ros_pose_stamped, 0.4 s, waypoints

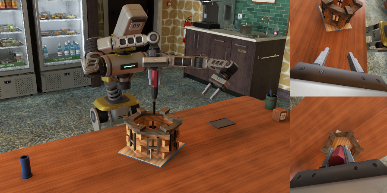R 507 -77 384, 28 -11 -95, -38 -92 0, 30. L 444 334 227, -11 -66 -74, -99 4 11, 60. Base. Camera 1688 -857 827, -80 49 -34, 52 85 1
right_pose: {position: {x: 0.5072, y: -0.0770, z: 0.3838}, orientation: {x: 0.969, y: -0.193, z: 0.150, w: 0.029}}
right_gripper: {position: 0.0296}
left_pose: {position: {x: 0.4443, y: 0.3338, z: 0.2270}, orientation: {x: 0.662, y: -0.657, z: 0.208, w: 0.293}}
left_gripper: {position: 0.0595}
base: {forward: 0.0000, left: 0.0000, turn_left: 0.000}

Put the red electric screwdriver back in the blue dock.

right_pose: {position: {x: 0.4811, y: -0.2200, z: 0.3761}, orientation: {x: 0.934, y: -0.323, z: 0.144, w: 0.049}}
right_gripper: {position: 0.0000}
left_pose: {position: {x: 0.4440, y: 0.3339, z: 0.2271}, orientation: {x: 0.663, y: -0.657, z: 0.208, w: 0.293}}
